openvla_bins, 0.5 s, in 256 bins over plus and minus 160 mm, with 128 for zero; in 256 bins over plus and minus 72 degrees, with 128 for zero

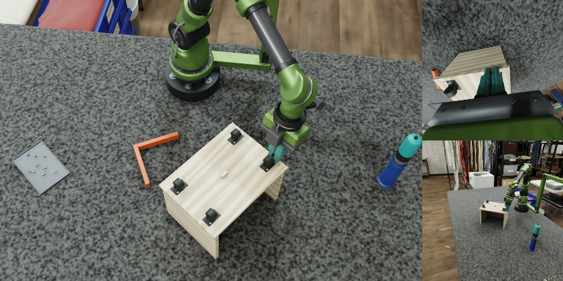R 152 33 1064, -9 61 79, 71 60 -38, 6. Camera 1108, -1 -53 -85

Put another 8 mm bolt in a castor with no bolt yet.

128 129 130 128 128 128 57
